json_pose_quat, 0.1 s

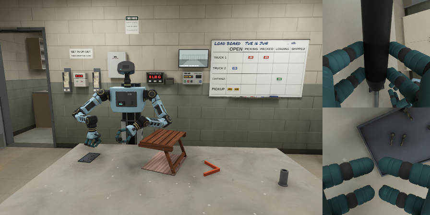R 462 -182 54, -1 0 -100, 87 -50 -1, 4, tips 19 -10 109, 19 10 109, -19 10 109, -19 -10 109. L 568 52 167, 53 -71 -46, -6 -57 82, 22, tips 19 19 130, 19 -19 130, -19 -19 130, -19 19 130. Base. Camera 1825 425 625, -98 -6 -18, -6 100 0
{"right": {"position": [0.462, -0.182, 0.054], "rotation": [0.001, -0.866, -0.501, 0.004], "gripper": 0.004, "thumb": [0.019, -0.010, 0.109], "index": [0.019, 0.010, 0.109], "middle": [-0.019, 0.010, 0.109], "ring": [-0.019, -0.010, 0.109]}, "left": {"position": [0.568, 0.052, 0.167], "rotation": [0.450, 0.848, 0.101, 0.260], "gripper": 0.022, "thumb": [0.019, 0.019, 0.130], "index": [0.019, -0.019, 0.130], "middle": [-0.019, -0.019, 0.130], "ring": [-0.019, 0.019, 0.130]}, "base": [0.000, 0.000, 0.000]}

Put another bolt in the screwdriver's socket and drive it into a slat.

{"right": {"position": [0.472, -0.182, 0.053], "rotation": [0.001, -0.811, -0.585, -0.002], "gripper": 0.003, "index": [0.019, 0.010, 0.110]}, "left": {"position": [0.550, 0.101, 0.199], "rotation": [0.443, 0.838, 0.048, 0.314], "gripper": 0.007, "thumb": [0.018, -0.003, 0.121], "index": [0.018, 0.017, 0.108], "middle": [-0.020, 0.018, 0.107], "ring": [-0.019, -0.016, 0.111]}}
